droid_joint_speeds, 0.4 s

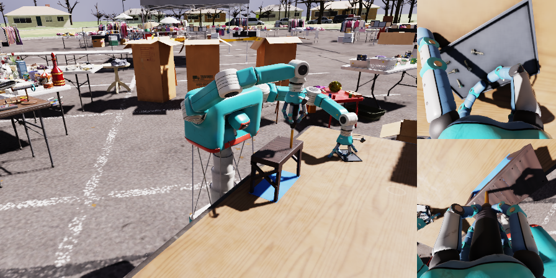R joints 122 38 -86 75 -59 95 51, 476 -67 322, 1 0 -100, -98 -18 -1, 28, tips 0 -20 122, 20 0 123, 0 21 122, -20 0 122. L joints 66 66 -71 77 -91 76 0, 532 417 1, 1 0 -100, 90 -43 1, 9, tips 0 11 110, 95 0 110, 0 -11 110, -93 0 112. Torso joints 345. Base. Camera 1070 -1144 722, -67 64 -38, 70 71 -2

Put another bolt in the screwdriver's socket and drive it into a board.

[0.00, 0.00, 0.00, 0.00, 0.00, 0.00, 0.00, 0.90, 0.000, 0.000, 0.000, 0.000, 0.000, 0.000, -0.002, 0.000, 0.001, 0.000, 0.000, 0.000, 0.00, 0.00, 0.00, 0.00, 0.00, 0.00, 0.00, 1.00, 0.000, -0.023, -0.006, 0.000, 0.000, 0.000, 0.000, 0.019, -0.005, 0.000, 0.000, 0.000, 0.000, 0.000, 0.000, 0.000]
